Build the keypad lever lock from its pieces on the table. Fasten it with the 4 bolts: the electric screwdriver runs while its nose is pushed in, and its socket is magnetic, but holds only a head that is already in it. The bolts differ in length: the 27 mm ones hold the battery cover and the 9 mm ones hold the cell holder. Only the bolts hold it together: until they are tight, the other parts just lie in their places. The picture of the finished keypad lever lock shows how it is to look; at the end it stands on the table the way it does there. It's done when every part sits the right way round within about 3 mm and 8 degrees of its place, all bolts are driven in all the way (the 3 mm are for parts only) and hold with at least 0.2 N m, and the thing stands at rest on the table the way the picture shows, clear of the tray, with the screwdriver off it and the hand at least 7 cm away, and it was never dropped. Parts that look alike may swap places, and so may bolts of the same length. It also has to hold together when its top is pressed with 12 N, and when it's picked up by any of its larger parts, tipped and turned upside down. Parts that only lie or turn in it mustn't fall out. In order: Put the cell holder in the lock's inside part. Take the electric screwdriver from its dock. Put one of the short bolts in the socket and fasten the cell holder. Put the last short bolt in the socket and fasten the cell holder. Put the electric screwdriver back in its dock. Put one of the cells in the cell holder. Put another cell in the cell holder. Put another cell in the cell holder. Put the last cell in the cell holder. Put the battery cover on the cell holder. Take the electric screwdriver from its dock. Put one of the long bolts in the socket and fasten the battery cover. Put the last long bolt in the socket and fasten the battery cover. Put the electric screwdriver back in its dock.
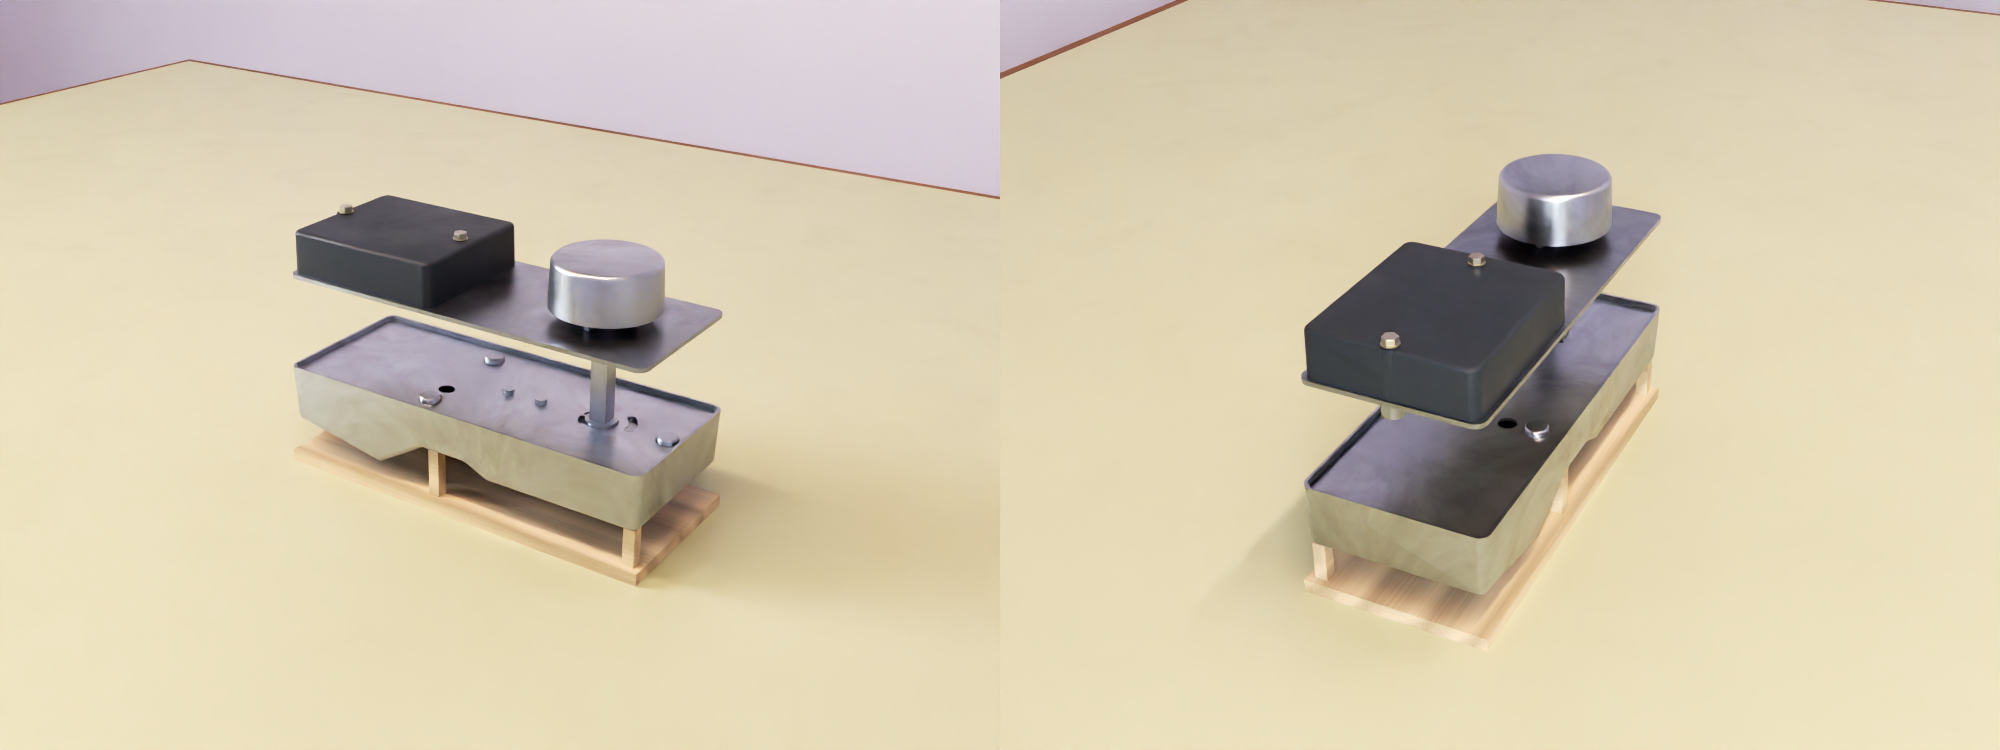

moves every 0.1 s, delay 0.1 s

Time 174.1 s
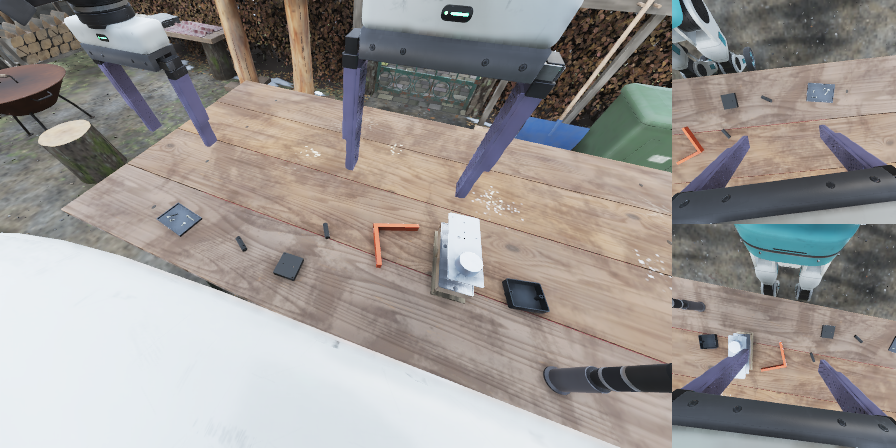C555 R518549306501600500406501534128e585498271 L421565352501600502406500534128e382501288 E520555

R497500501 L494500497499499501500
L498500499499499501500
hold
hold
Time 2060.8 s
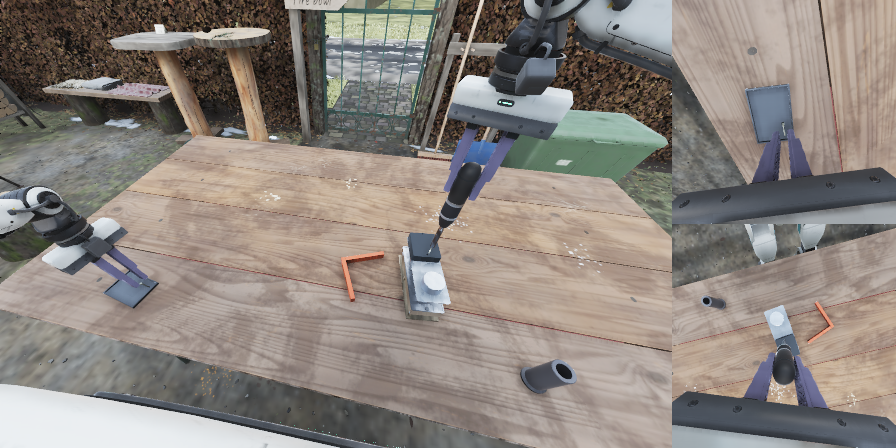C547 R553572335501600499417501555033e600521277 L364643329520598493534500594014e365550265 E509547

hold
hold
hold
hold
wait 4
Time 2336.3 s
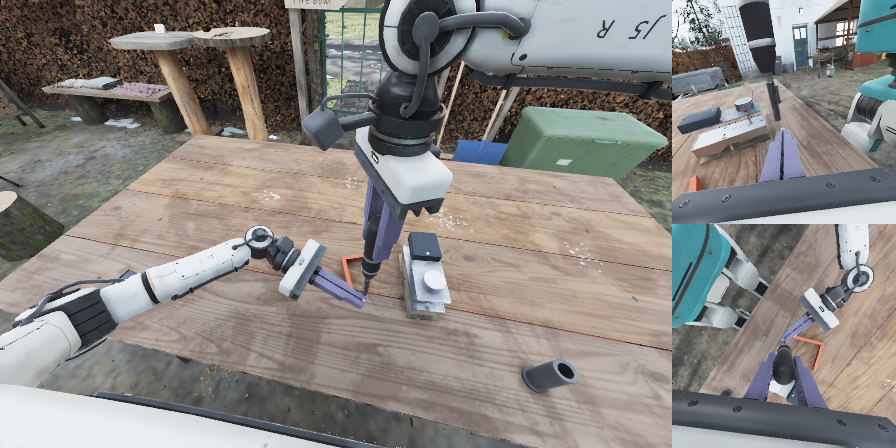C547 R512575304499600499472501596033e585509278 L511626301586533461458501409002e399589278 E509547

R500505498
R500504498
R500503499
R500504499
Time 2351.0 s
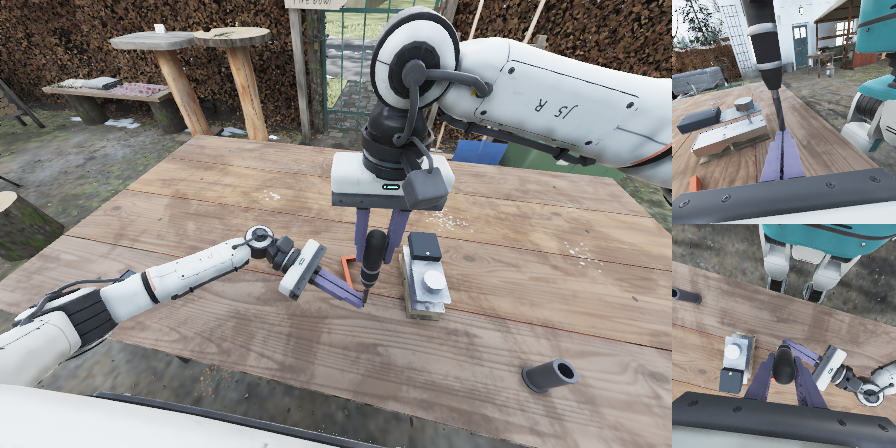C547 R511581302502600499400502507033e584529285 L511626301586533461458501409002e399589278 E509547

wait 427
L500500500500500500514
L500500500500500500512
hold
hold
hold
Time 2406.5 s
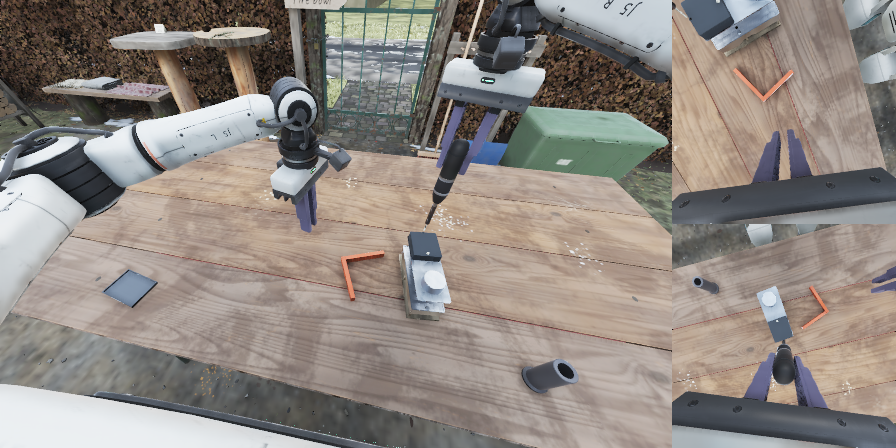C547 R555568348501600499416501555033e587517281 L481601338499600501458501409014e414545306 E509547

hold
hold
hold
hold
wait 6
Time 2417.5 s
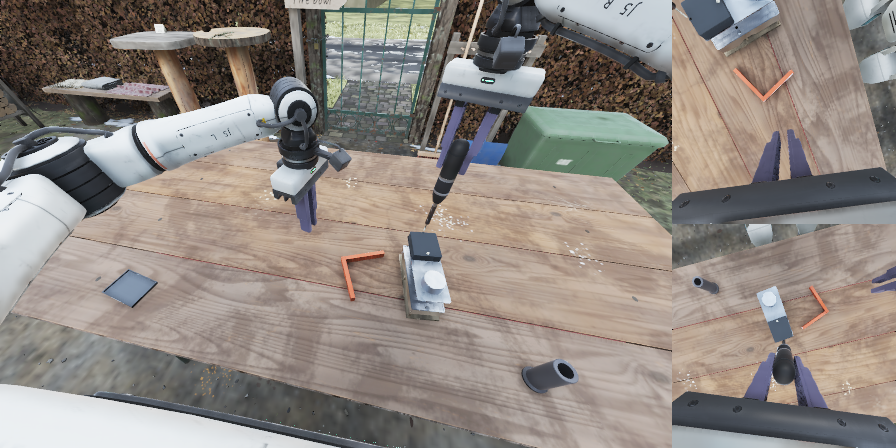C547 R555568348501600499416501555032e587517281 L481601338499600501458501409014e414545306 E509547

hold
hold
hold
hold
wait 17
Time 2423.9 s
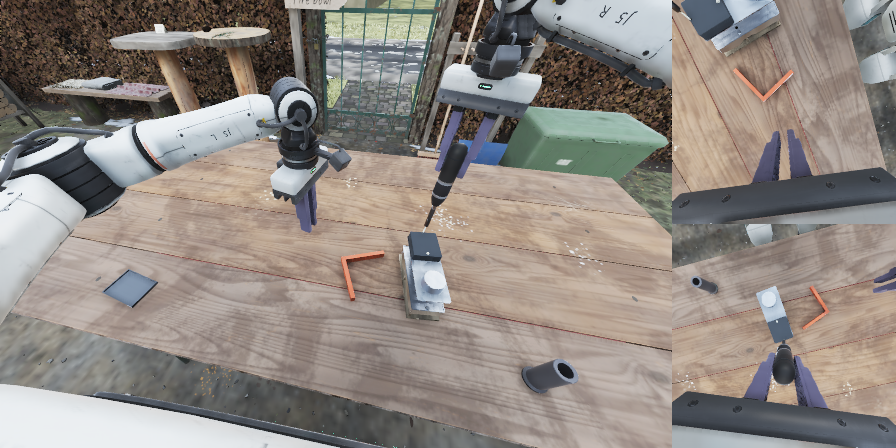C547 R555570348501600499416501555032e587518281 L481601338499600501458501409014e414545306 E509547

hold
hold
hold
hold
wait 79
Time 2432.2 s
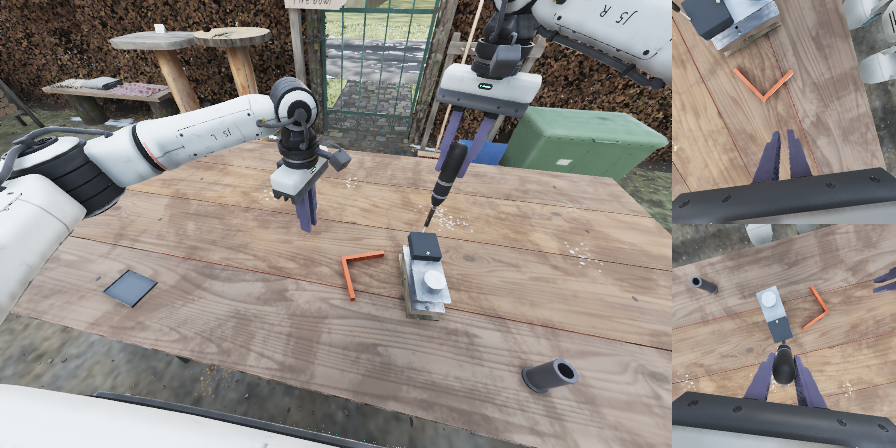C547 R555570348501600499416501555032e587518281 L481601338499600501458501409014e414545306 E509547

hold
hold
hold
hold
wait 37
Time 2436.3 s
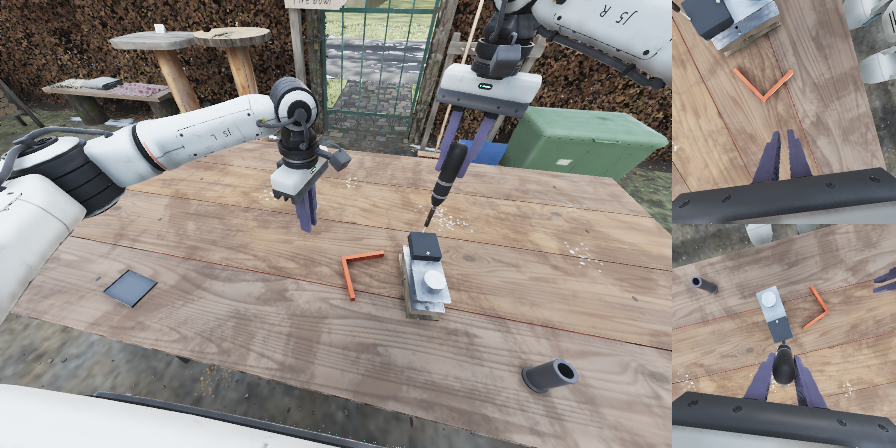C547 R555570348501600499416501555032e587518281 L481601338499600501458501409014e414545306 E509547

hold
hold
hold
hold
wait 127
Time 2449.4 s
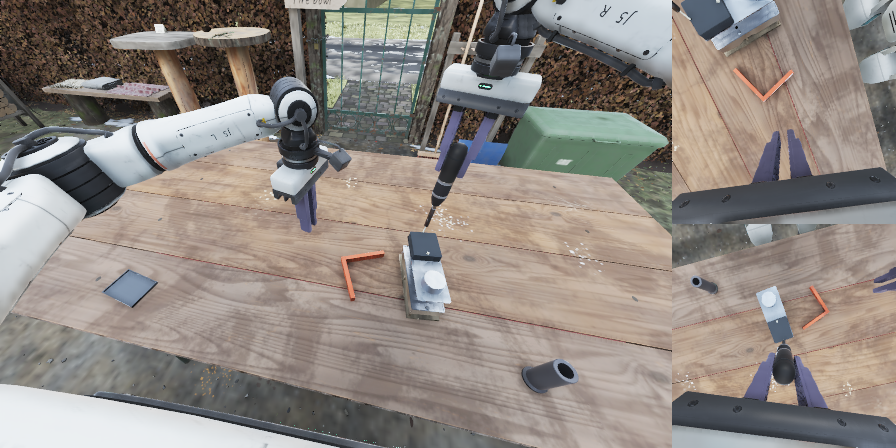C547 R555570348501600499416501555032e587518281 L481601338499600501458501409014e414545306 E509547

R500500500
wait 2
R500499499
R500500498
R501500499
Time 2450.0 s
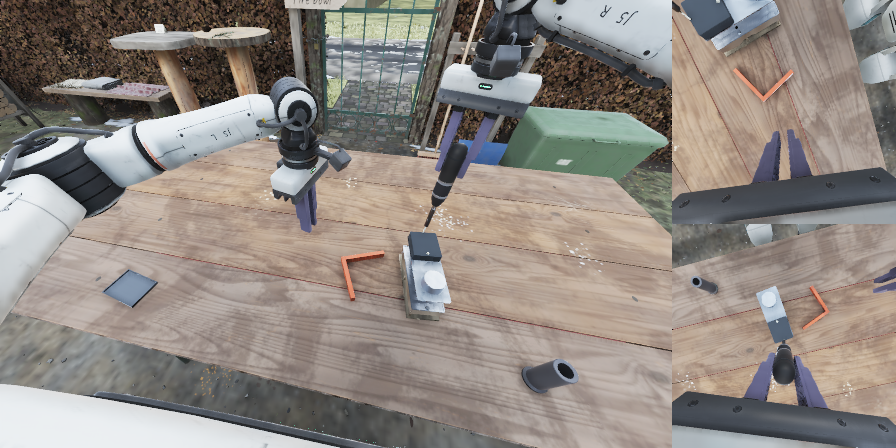C547 R555570348501600500416501555032e588518280 L481601338499600501458501409014e414545306 E509547

R502499501
R500499502
R498500501
hold
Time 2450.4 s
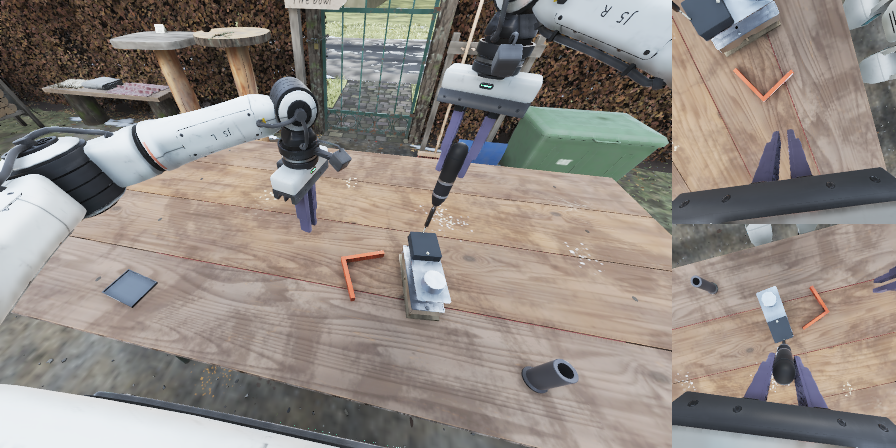C547 R555570348501600499416501555032e587518281 L481601338499600501458501409014e414545306 E509547

R499499499
R500499499
R501499499
hold
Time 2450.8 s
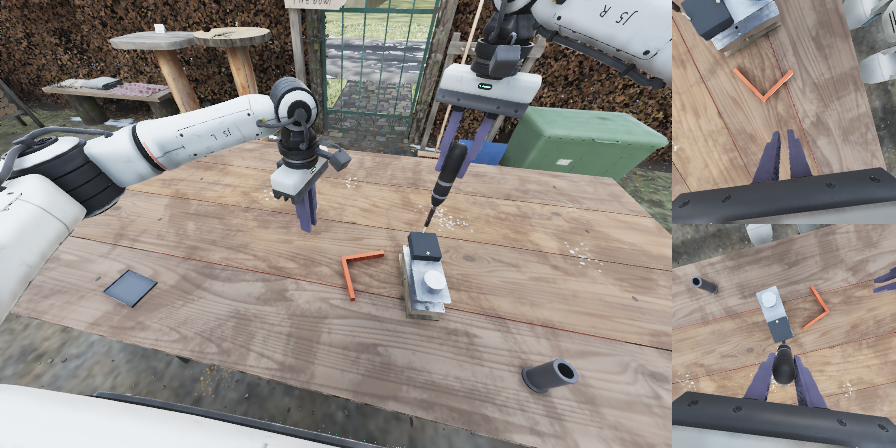C547 R555570348501600499416501555032e588518280 L481601338499600501458501409014e414545306 E509547

R501500500
R500500501
hold
R499499500
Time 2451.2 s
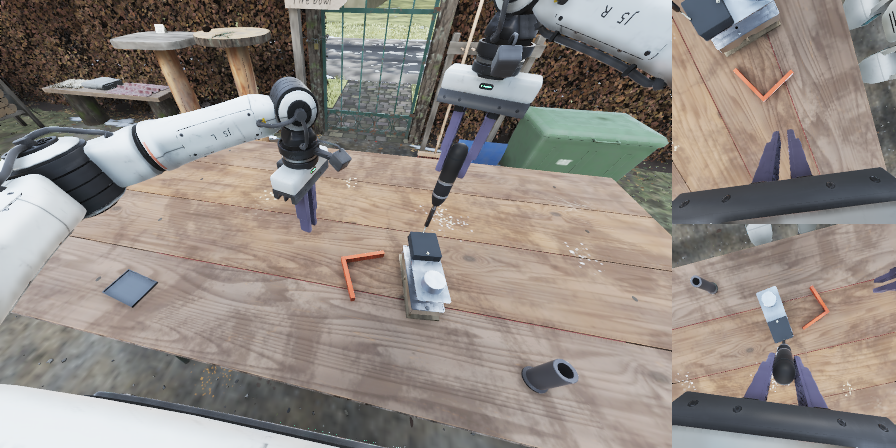C547 R555570348501600499416501555032e588518281 L481601338499600501458501409014e414545306 E509547

hold
hold
hold
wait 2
Re499512503
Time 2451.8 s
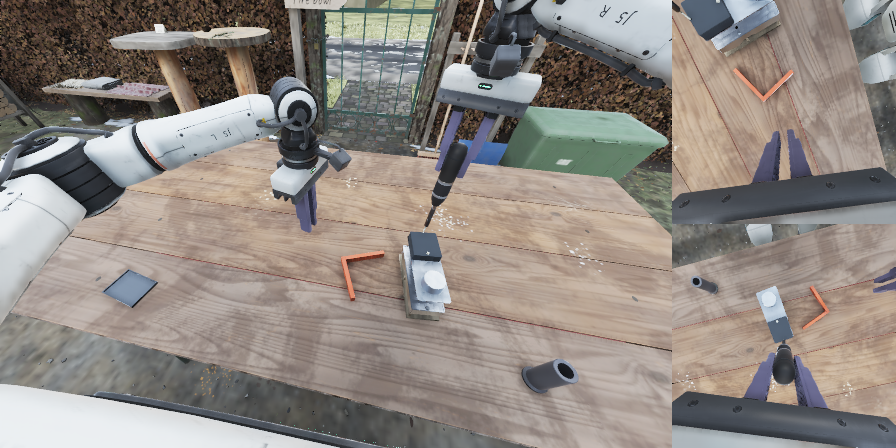C547 R555570348501600499416501555032e587518281 L481601338499600501458501409014e414545306 E509547

hold
hold
hold
hold
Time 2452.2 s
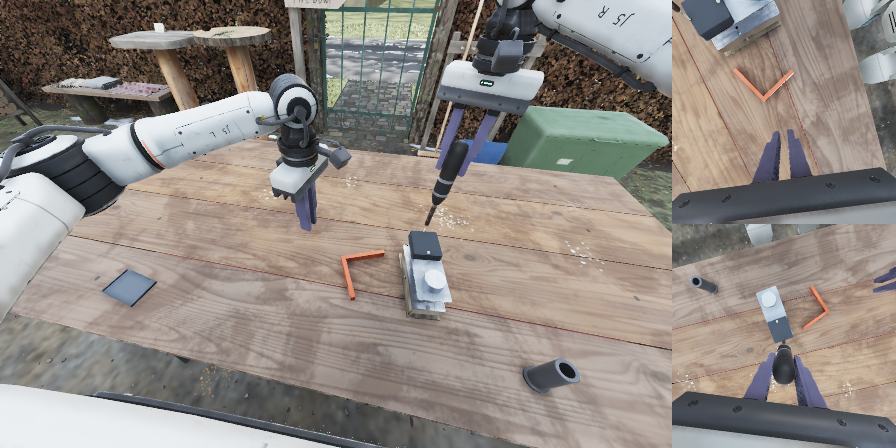C547 R555569348501600499416501555032e587521281 L481600338499600501458501409014e414544306 E509547

hold
hold
hold
hold
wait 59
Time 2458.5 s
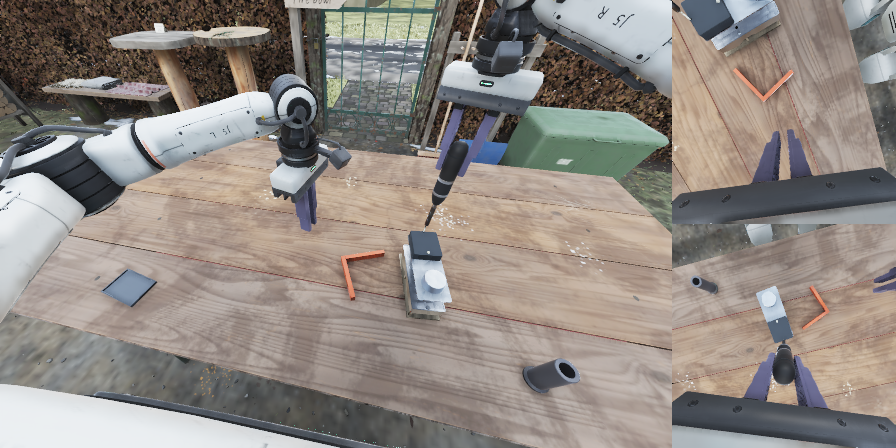C547 R555569348501600499416501555032e587521281 L481600338499600501458501409014e414544306 E509547

hold
hold
hold
hold
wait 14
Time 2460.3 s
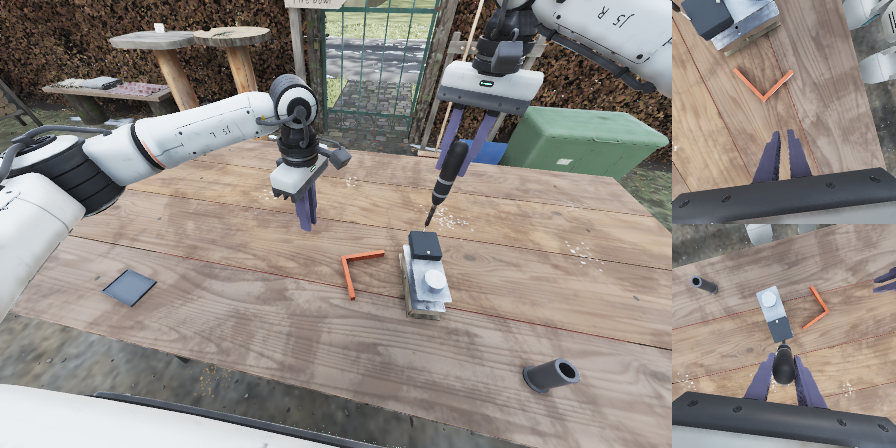C547 R555569348501600499416501555032e587521281 L481600338499600501458501409014e414544306 E509547

hold
hold
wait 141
R500500499
hold
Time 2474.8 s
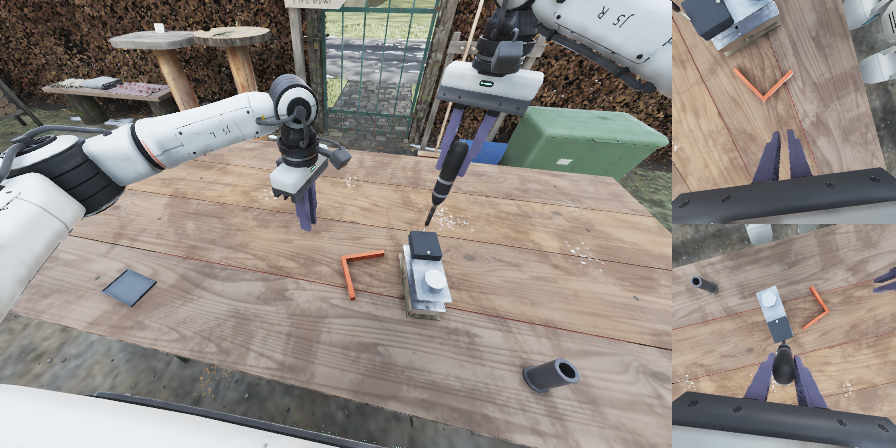C547 R555569348501600499416501555032e587521281 L481600338499600501458501409014e414544306 E509547

hold
R501500500
hold
R500499501
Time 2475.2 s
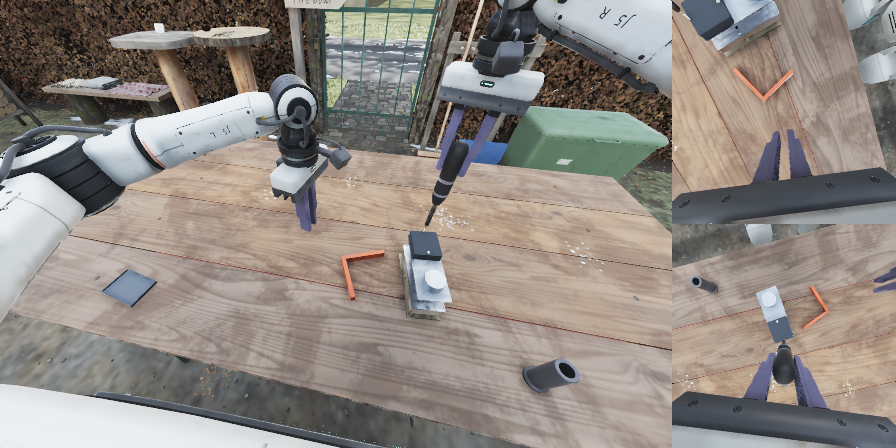C547 R555569348501600499416501555032e588521281 L481600338499600501458501409014e414544306 E509547

R499499500
R498500499
R500499498
hold
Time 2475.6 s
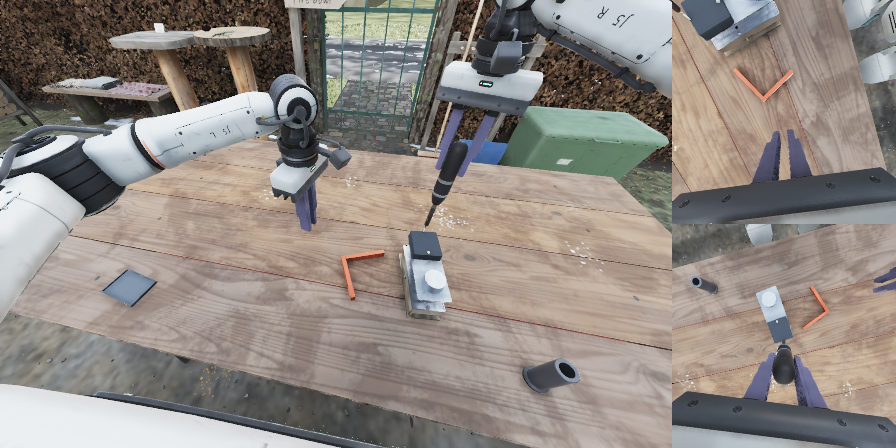C547 R555569347501600499416501555032e588521281 L481600338499600501458501409014e414544306 E509547

R502499500499501500500
R501499502
hold
R499500501
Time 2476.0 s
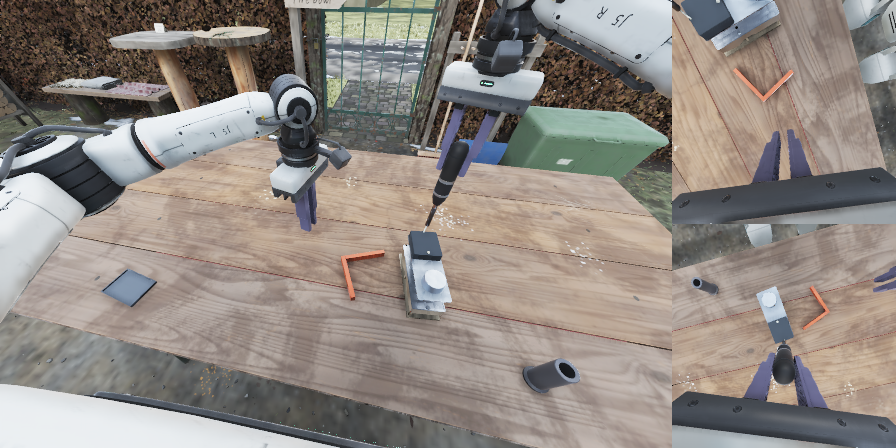C547 R555570348501600498417502556032e587521281 L481600338499600501458501409014e414544306 E509547

R498500499
hold
R500499499
R502500499
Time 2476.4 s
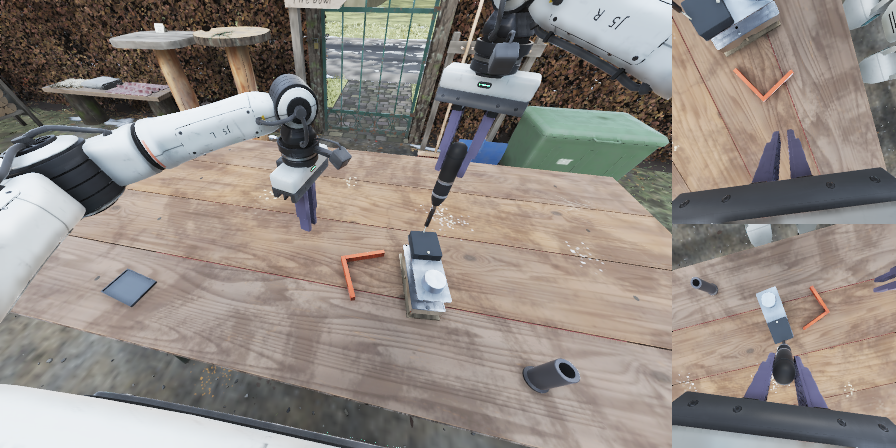C547 R554570348501600499417502556032e587521281 L481600338499600501458501409014e414544306 E509547

R501500500
hold
R499500500
hold
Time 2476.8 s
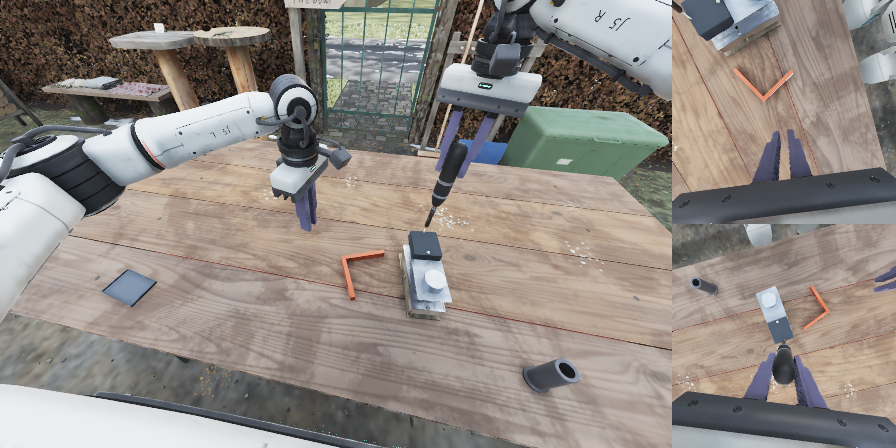C547 R554571348501600499417502556032e587521281 L481600338499600501458501409014e414544306 E509547

hold
hold
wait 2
Re502505501
hold
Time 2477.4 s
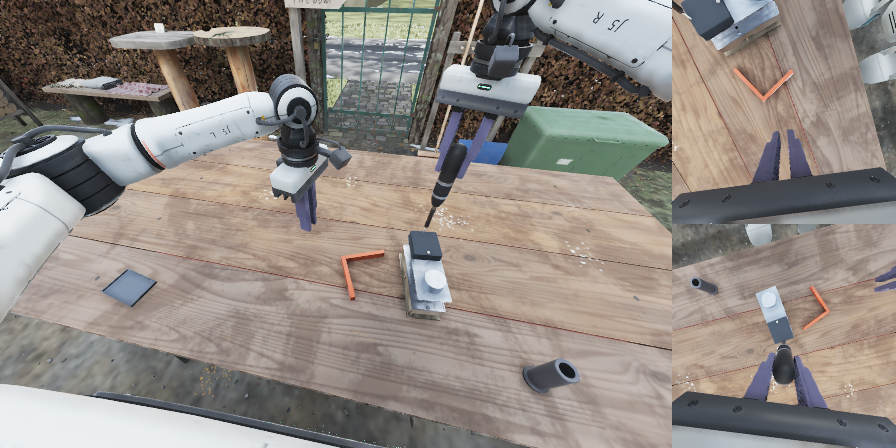C547 R554570348501600499417502556032e587522282 L481600338499600501458500409014e414544306 E509547

hold
hold
hold
hold
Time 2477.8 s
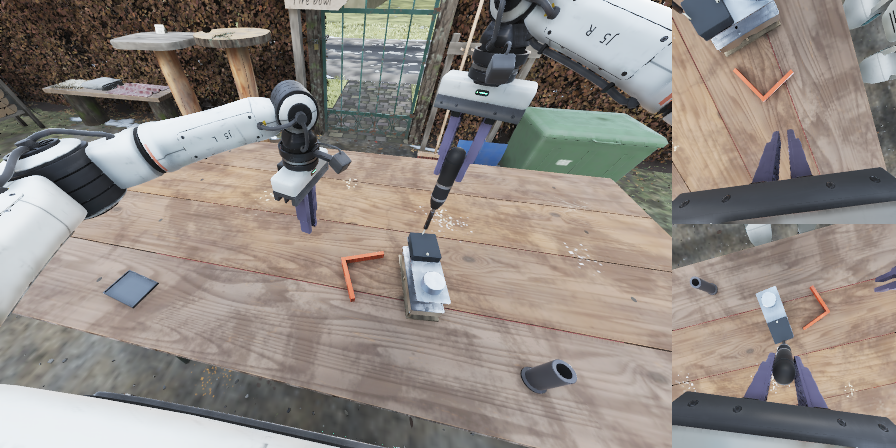C547 R554574352501600499417502555032e587526286 L480603341499600501458500409014e413547310 E509547

hold
hold
hold
hold
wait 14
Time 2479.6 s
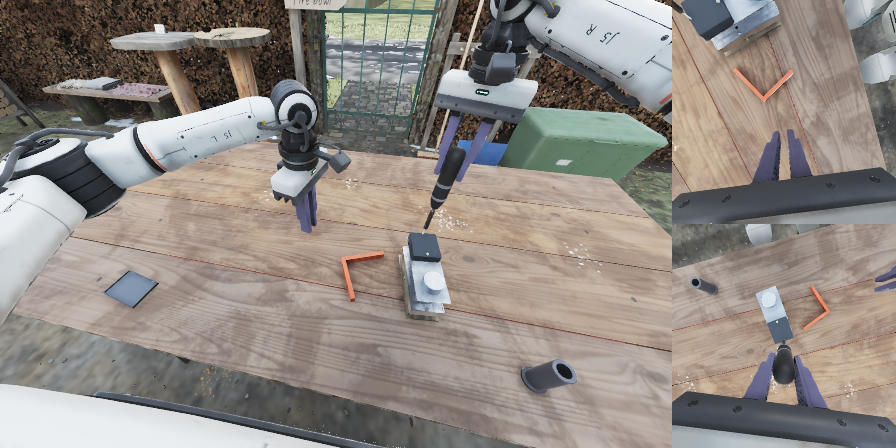C547 R554574352501600499417502555032e587526286 L480603341499600501458501409014e413547310 E509547

hold
hold
hold
hold
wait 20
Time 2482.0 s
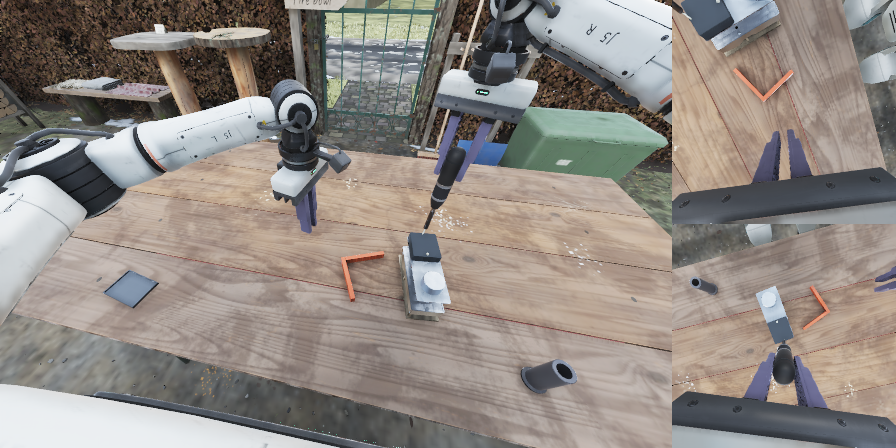C547 R554574352501600499417502555032e587526286 L480603341499600501458501409014e413547310 E509547

hold
hold
hold
hold
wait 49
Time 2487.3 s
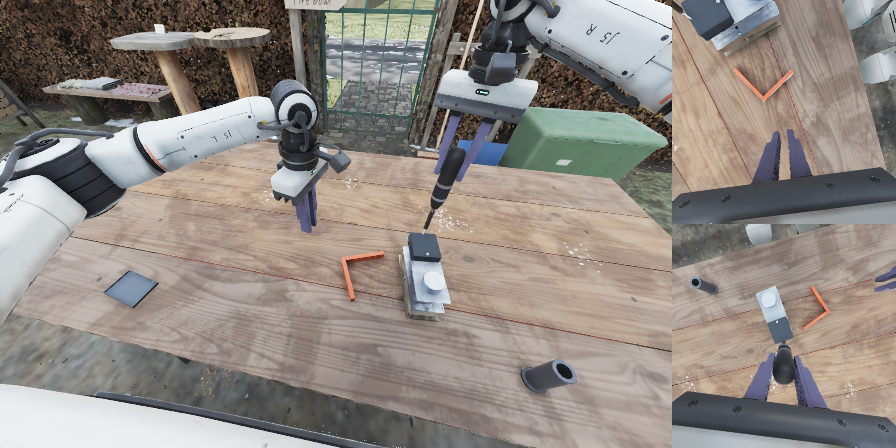C547 R554574352501600499417502555032e587526286 L480603341499600501458501409014e413547310 E509547

hold
hold
hold
hold
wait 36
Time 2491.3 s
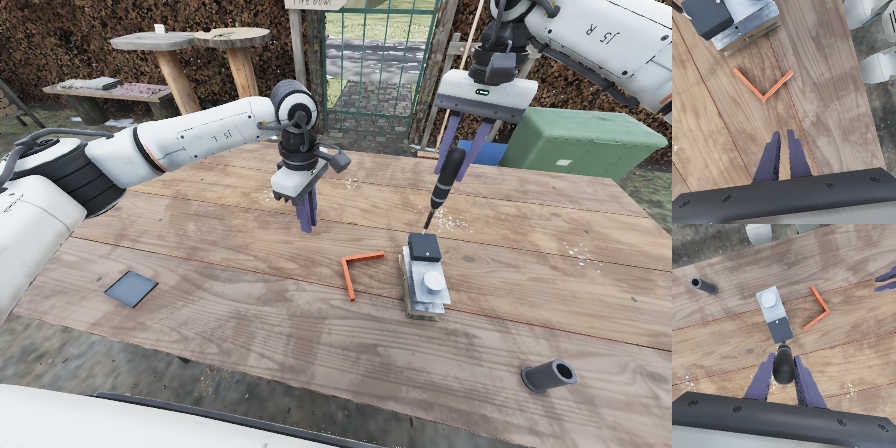C547 R554574352501600499417502555032e587526286 L480603341499600501458501409014e413547310 E509547

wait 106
R500499500
R500500500
R501502500
R501503500
R501504501
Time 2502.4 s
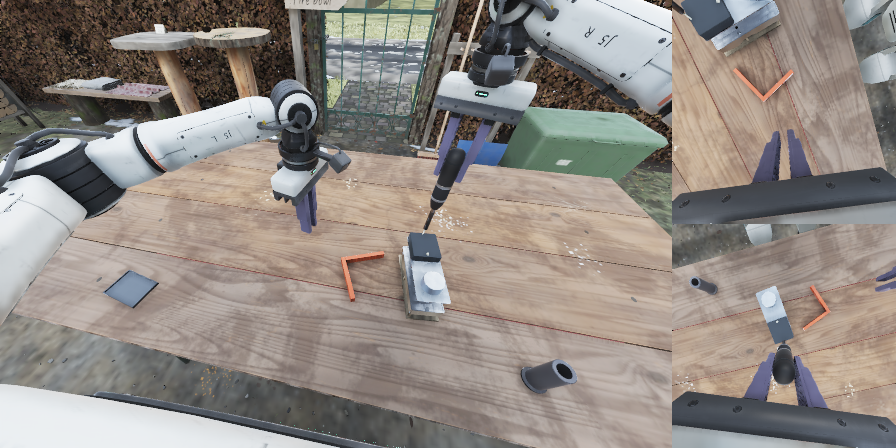C547 R554575352501600499417501555032e587526286 L480603341499600501458501409014e413547310 E509547

R500504501
R500504500
R500504500
R500503500
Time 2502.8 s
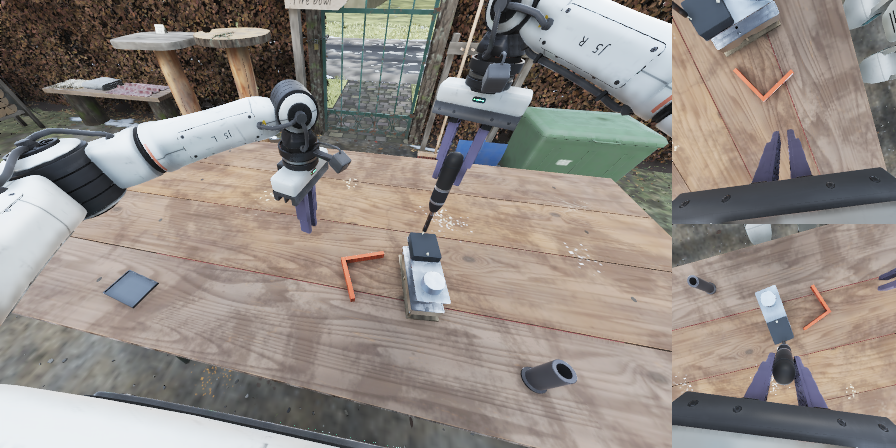C547 R554577352501600498417502555032e588527286 L480603341499600501458501409014e413547310 E509547

R500502500
R500499500
hold
hold
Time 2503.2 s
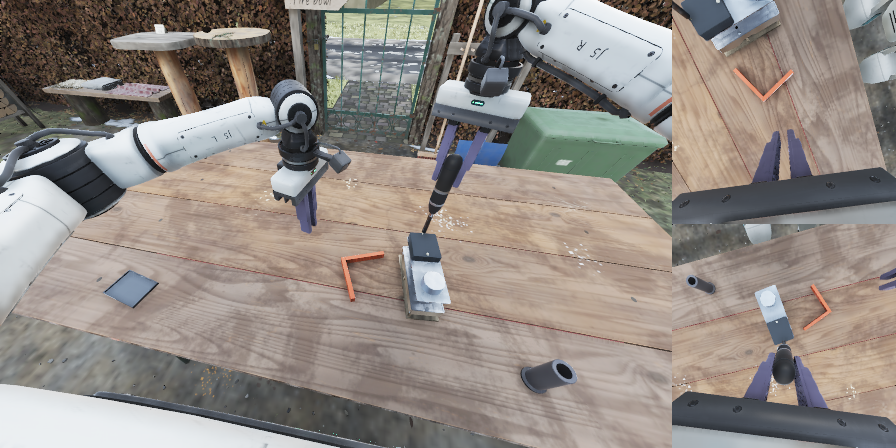C547 R554578352501600498417502555032e588528286 L480603341499600501458501409014e413547310 E509547

hold
hold
hold
hold
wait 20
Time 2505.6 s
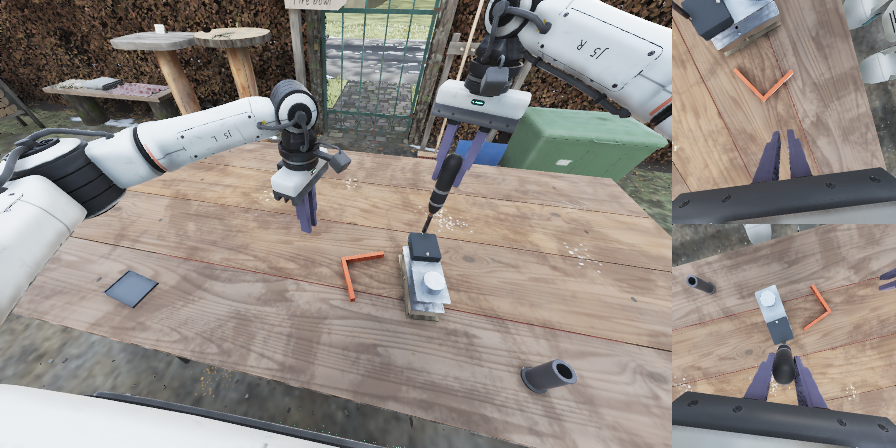C547 R554578352501600498417502555032e588528286 L480603341499600501458501409014e413547310 E509547

hold
hold
hold
hold
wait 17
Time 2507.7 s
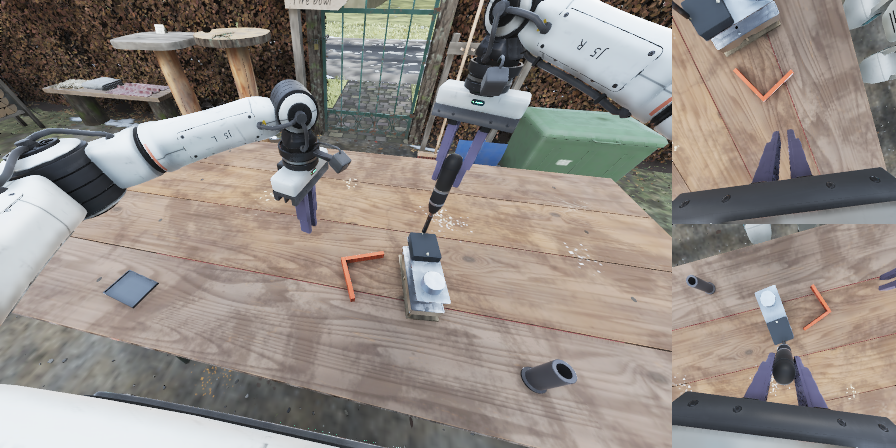C547 R554578352501600498417501555032e588528286 L480603341499600501458501409014e413547310 E509547

hold
hold
hold
hold
hold
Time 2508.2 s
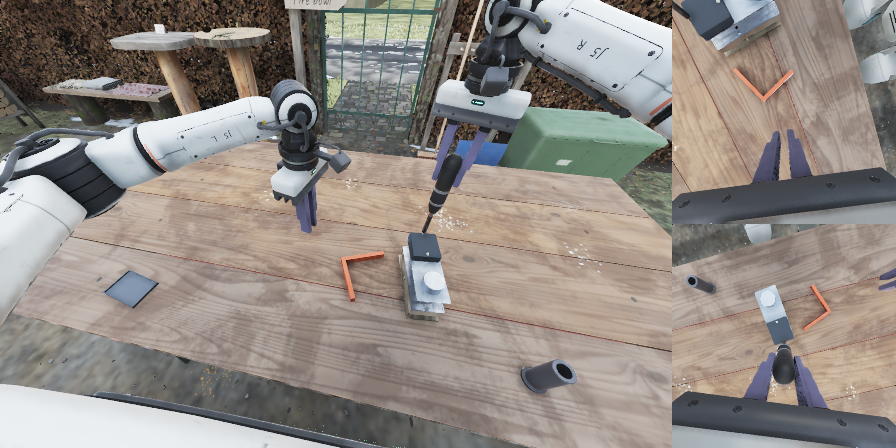C547 R554578352501600498417501555032e588528286 L480603341499600501458501409014e413547310 E509547

hold
hold
hold
hold
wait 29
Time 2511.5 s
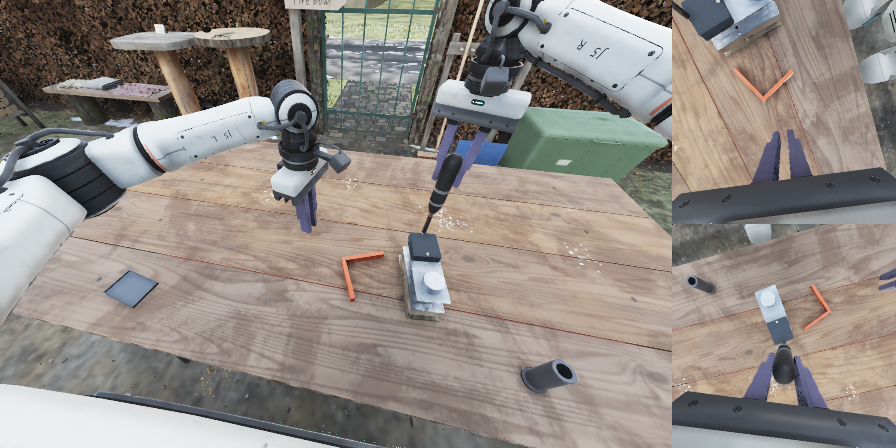C547 R554578352501600498417502555032e588528286 L480603341499600501458501409014e413547310 E509547

hold
hold
hold
hold
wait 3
